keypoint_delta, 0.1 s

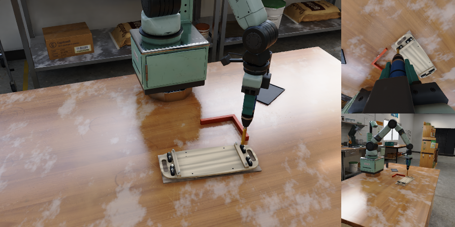R 236 598 850, 0 100 0, -34 0 -94, 37. Camera 1541, 0 59 81, 100 0 0

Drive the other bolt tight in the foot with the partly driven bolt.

R500503500497499491503499509
